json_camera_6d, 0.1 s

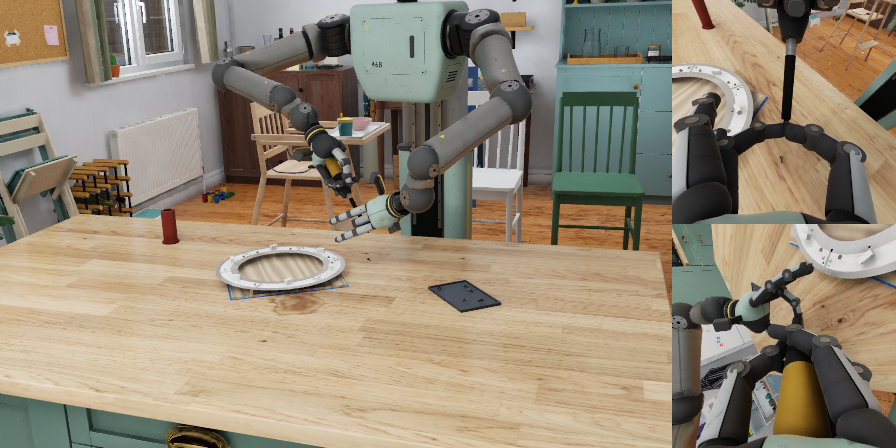R 28 -104 1876, 49 76 -43, -33 61 72, 21, tips 0 -2 143, 23 -8 141, 0 37 147, -23 -9 140. L 66 -2 1855, -49 26 83, 82 -20 54, 0, tips 0 9 128, 23 -77 146, 0 -5 130, -23 -78 145. Base. Camera 622, -4 -96 -28
{"right": {"position": [0.028, -0.104, 1.876], "rotation": [-0.808, 0.210, -0.550, -0.330, 0.612, 0.719], "gripper": 0.021, "thumb": [0.000, -0.002, 0.143], "index": [0.023, -0.008, 0.141], "middle": [0.000, 0.037, 0.147], "ring": [-0.023, -0.009, 0.140]}, "left": {"position": [0.066, -0.002, 1.855], "rotation": [-0.307, -0.944, 0.118, 0.816, -0.198, 0.543], "gripper": 0.000, "thumb": [0.000, 0.009, 0.128], "index": [0.023, -0.077, 0.146], "middle": [0.000, -0.005, 0.130], "ring": [-0.023, -0.078, 0.145]}, "base": [0.000, 0.000, 0.000]}

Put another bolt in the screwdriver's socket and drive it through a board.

{"right": {"position": [0.028, -0.104, 1.877], "rotation": [-0.810, 0.208, -0.549, -0.332, 0.609, 0.721], "gripper": 0.006, "thumb": [0.000, 0.013, 0.135], "index": [0.023, -0.009, 0.141], "middle": [0.000, 0.008, 0.138], "ring": [-0.023, -0.008, 0.140]}, "left": {"position": [0.065, -0.004, 1.856], "rotation": [-0.307, -0.944, 0.117, 0.816, -0.198, 0.543], "gripper": 0.000, "thumb": [0.000, 0.006, 0.126], "index": [0.023, -0.077, 0.146], "middle": [0.000, 0.001, 0.127], "ring": [-0.023, -0.078, 0.145]}, "base": [0.000, 0.000, 0.000]}
